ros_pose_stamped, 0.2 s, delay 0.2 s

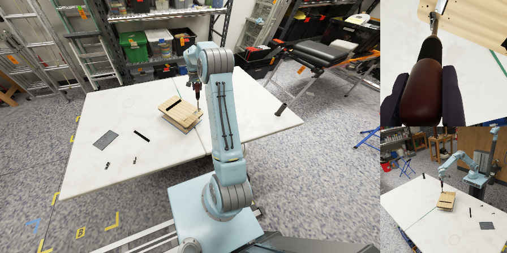R 657 -104 290, -4 -8 -100, 45 89 -8, 34. Base. Camera 11 159 773, 59 -21 -78, -34 -94 0
pose: {position: {x: 0.6575, y: -0.1042, z: 0.2899}, orientation: {x: -0.229, y: -0.972, z: 0.041, w: 0.010}}
gripper: {position: 0.0338}
base: {forward: 0.0000, left: 0.0000, turn_left: 0.000}

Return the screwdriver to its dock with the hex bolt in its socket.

pose: {position: {x: 0.6569, y: -0.1049, z: 0.2906}, orientation: {x: -0.230, y: -0.972, z: 0.045, w: 0.011}}
gripper: {position: 0.0251}
